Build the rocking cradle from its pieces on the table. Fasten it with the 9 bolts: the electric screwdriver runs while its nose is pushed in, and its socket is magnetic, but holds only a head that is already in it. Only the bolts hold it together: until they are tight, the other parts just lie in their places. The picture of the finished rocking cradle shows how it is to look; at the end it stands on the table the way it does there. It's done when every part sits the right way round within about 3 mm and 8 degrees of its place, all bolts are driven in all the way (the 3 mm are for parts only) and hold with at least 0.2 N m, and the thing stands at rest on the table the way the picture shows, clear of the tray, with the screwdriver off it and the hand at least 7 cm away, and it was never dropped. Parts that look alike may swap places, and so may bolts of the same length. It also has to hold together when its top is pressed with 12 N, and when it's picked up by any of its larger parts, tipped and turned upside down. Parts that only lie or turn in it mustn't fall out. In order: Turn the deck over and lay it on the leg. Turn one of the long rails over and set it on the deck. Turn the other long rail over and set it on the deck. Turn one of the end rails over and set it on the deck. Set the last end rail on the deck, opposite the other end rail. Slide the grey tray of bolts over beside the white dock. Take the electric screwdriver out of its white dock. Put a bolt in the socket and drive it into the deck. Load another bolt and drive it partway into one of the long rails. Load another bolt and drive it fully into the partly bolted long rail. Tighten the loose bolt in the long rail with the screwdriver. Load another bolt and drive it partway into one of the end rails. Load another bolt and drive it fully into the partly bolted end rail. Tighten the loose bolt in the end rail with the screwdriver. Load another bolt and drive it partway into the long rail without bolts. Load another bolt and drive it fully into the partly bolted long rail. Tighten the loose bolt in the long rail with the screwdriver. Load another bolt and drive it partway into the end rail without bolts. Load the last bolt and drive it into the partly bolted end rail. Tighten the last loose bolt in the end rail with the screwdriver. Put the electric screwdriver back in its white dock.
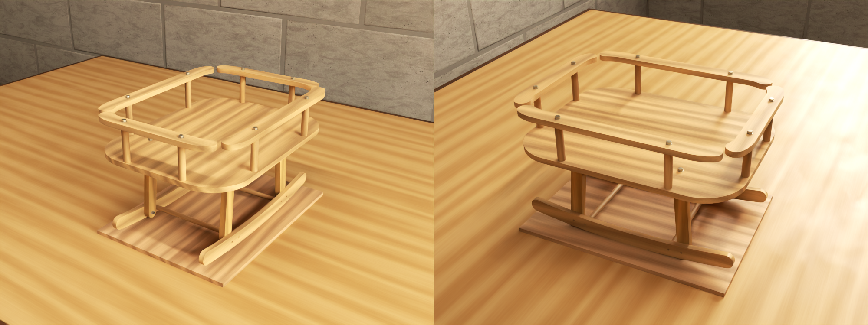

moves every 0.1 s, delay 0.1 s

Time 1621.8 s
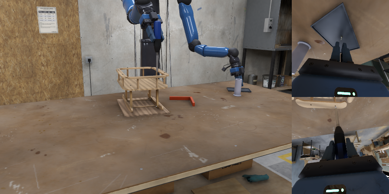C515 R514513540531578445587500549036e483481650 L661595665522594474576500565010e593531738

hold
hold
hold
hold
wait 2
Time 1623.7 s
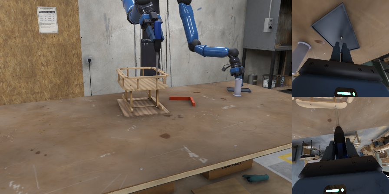C515 R514513540531578445587500549036e483481650 L661595665522594474576500565010e593531738

hold
hold
hold
hold
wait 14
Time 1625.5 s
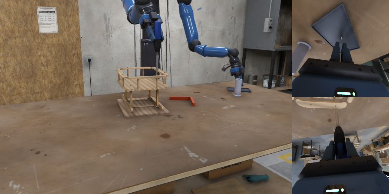C515 R514513540531578445587500549036e483481650 L661595665522594474576500565010e593531738

hold
hold
hold
hold
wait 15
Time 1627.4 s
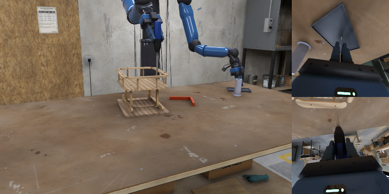C515 R514513540531578445587500549036e483481650 L661595665522594474576500565010e593531738

hold
hold
hold
hold
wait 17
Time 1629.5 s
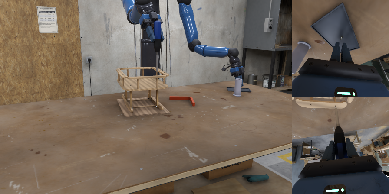C515 R514513540531578445587500549036e483481650 L661595665522594474576500565010e593531738

hold
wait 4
R500499500 L500503501
R500500500 L500505502499499500500
R499500500 L500506502
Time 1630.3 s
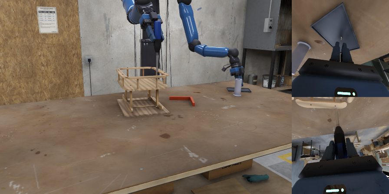C515 R514513539531578445587500549036e483481650 L661596665522594474576500565010e593531738

R499500500 L500506501
L500505500
R500499501 L500504500
R500500502 L500503500
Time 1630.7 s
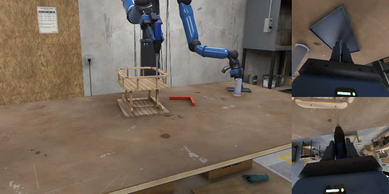C515 R514513539531578445587500549036e483481649 L661599665522594474576500565010e593531738

R499501501 L500502500
R499500501
R499499501 L500501500
R500500501
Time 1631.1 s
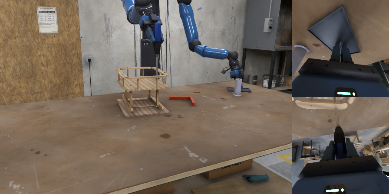C515 R514514539531578445587500549036e483481650 L661600665522594474576500565010e593531738

R501500501
hold
hold
hold
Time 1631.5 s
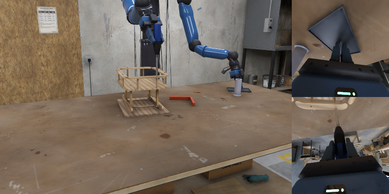C515 R514515539531578445587500549036e483481650 L661600665522594474576500565010e593531737

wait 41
L500501501500500500490
R500499501
hold
R500500501
hold
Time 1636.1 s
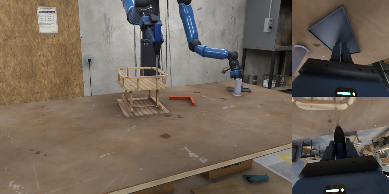C515 R514515540531578445587500549036e483482650 L661600665522594474576500565004e593531738

R500500501
hold
R500500501
hold
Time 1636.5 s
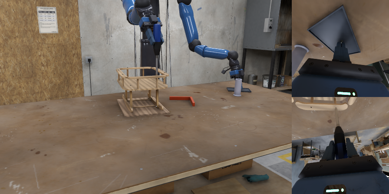C515 R514516540531578445587500549036e483482650 L661600665522594474576500565002e593531738

hold
R500499500
hold
hold
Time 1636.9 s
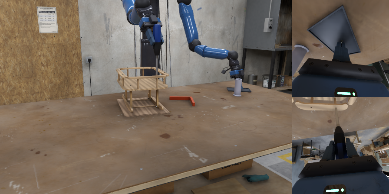C515 R514516539531578445587500549036e483482650 L661600665522594474576500565002e593531738

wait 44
R501497501
R501497500
hold
hold
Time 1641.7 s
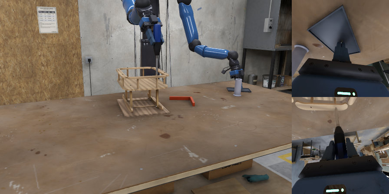C515 R514516539531578445587500549036e483481650 L661600665522594474576500565002e593531738

R500499500
hold
R501500500
hold
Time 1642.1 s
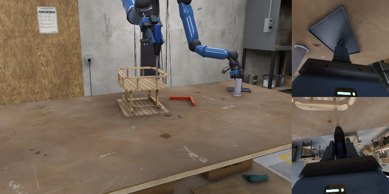C515 R514516539531578445587500549036e483481650 L661600665522594474576500565002e593531738

hold
hold
hold
hold
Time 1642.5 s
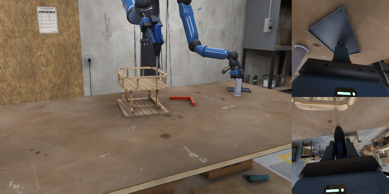C515 R514516539531578445587500549036e483481650 L661600665522594474576500565002e593531738

hold
hold
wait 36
R500500500 L500495500
R500501500 L500487500
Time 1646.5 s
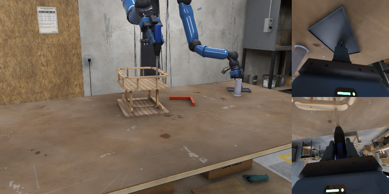C515 R514516539531578445587500549036e483481650 L661600665522594474576500565002e593531738

R500502500 L498477498499499501500
R500503500 L495469496498497503500
R500504500 L485465491494493506500
R500504500 L472465486490488510500
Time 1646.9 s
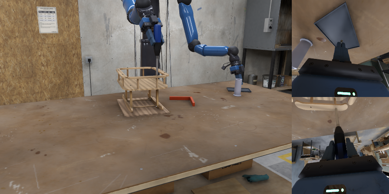C515 R514516539531578445587500549036e483481650 L659588664521594472573504568002e591531739

R500505500 L461470483487485515500
L456477483486484518500
R501505500 L454483482487484520500
L453488480488484522500
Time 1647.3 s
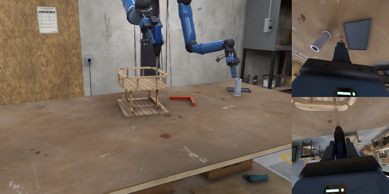C515 R514517539531578445587500549036e483481650 L645577658511591459555529578002e587533742

L454492476489485523500
L456495472490485524500
R500505500 L458497468492485525500
L460498466493486526500
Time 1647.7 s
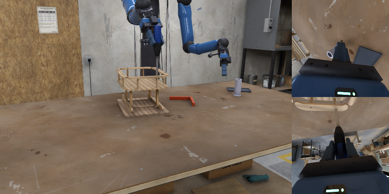C515 R514517540531578445587500548036e483482650 L624573647493583445521555581002e583534744

L463499465495487526500
R500505499 L466500464496487526500
L467501463498487527500
L468501463500487527500
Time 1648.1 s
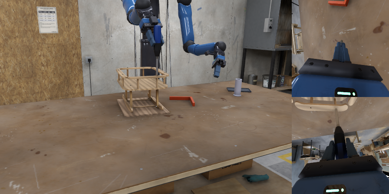C515 R514517539531578445587500549036e483481650 L606572630474570434476561575002e584532738

L470501463501486526500
R501505499 L472501462502486526500
L473502464503486526500
R501505499 L474503466504486526500
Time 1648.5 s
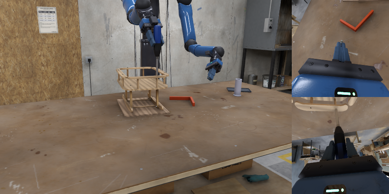C515 R514517539531578445587500549036e483481650 L593572613462559429440543567002e585529728

L476504468506487525500
R501505500500500500500 L479504470507487523500
L483503474506488519500
R500505500 L487502481505491514500
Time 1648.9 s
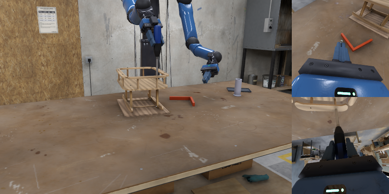C515 R515517539530578445587500549036e483481650 L583574600457550425417511555002e585525717

L492501488503495508500
L497501495501498503500
hold
R500505500
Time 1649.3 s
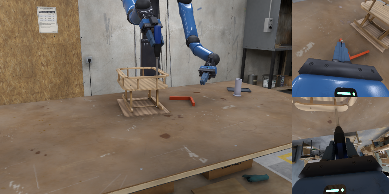C515 R514518539531578445587500549036e483481650 L580574595457548424413500550002e585523715

R500504500
R500501500
R500499500500498500500
R500499500500495500500
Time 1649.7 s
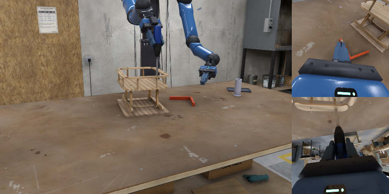C515 R514517539531578445587500549036e483482650 L580574595457548424413500550002e585523715

R500499500500495500500
R500498500 L500499500
R500496500
R500495500
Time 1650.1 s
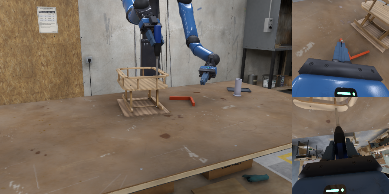C515 R515517539534578447584500554036e482480649 L580574595457548424413500550002e585523715

R500494501
R500492501
R499492501
R499496502
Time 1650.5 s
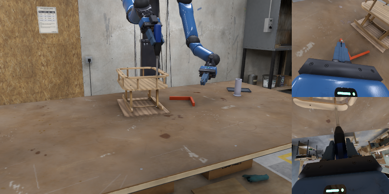C515 R515515539533578447584500553036e482480649 L580574595457548424413500550002e585523715

hold
hold
hold
hold
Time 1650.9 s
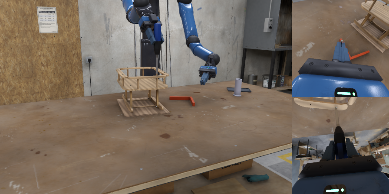C515 R514515539533578447585500553036e482480649 L580574595457548424413500550002e585523715

hold
hold
hold
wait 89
R505494503500499500500 L500499501500498500500
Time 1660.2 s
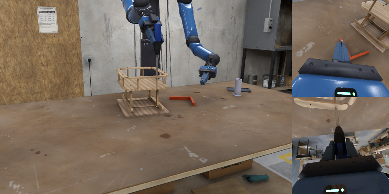C515 R514515539533578447584500553036e482480649 L580574595457548424413500550002e585523715

R512489506500497500500 L500497502500495500500
R523490512500493500500 L500494502499495500500
R535496519501489500500 L500492503
R542499523501487500500 L501493502
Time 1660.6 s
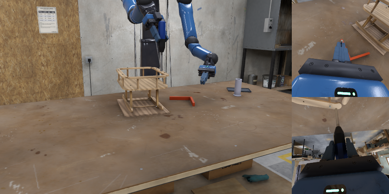C515 R524513544539578451578500562036e486481650 L580572596461548421410501545002e583525718

R542498526500486500500 L501497501500500501500
R541497527500486500500
R541498528500486500500 L499499500
R541499530500485500500
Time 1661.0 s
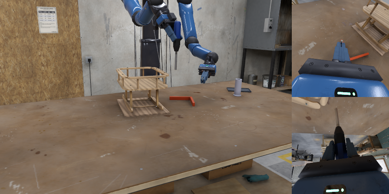C515 R541512554547579460566500575036e491484653 L580572596461548421410500544002e583525718

R541501532500485500500
R540502533500485499500
R539503533500485499500 L500499501
R537505534500485500500
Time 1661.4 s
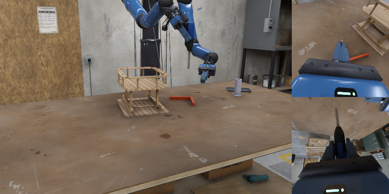C515 R561514571556579473544500590036e499488658 L580571596461548421410500545002e583525718

R534505536500485500500
R532506538500485499500
R530509538499485499500
R524513533499487499500
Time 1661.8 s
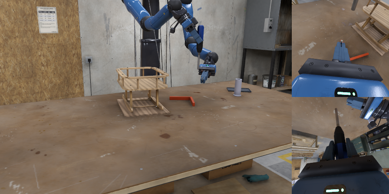C515 R576518587561578486522500598036e504493664 L580571596461548421410500545002e583525718

R517516524500491499500
R510516514500495499500
R504516505500498500500
R500510501
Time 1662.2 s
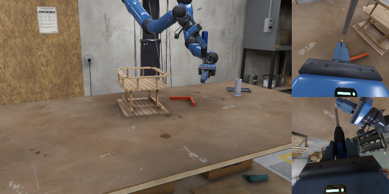C515 R581526594562578492512500599036e506497667 L580571596461548421410500545002e583525718

hold
hold
R500498501
hold
hold
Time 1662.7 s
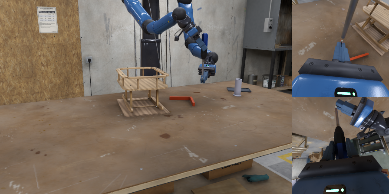C515 R581527594562578492512500599036e506497667 L580571596461548421410500545002e583525718

R500499500
hold
hold
hold
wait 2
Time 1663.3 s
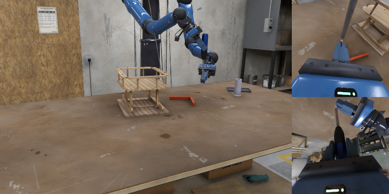C515 R581527594562578492513500599036e506497667 L580571596461548421410500545002e583525718

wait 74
L499497500
L499496500500499500500
L499495500
L499495500500499499500
L500495501500498499500
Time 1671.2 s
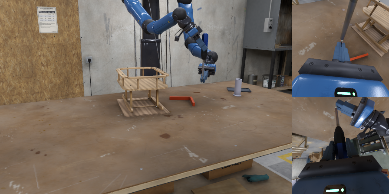C515 R581527594562578492513500599036e506497667 L580570595462548421410500544002e583526718

L500496501500499500500
hold
L501497500
hold
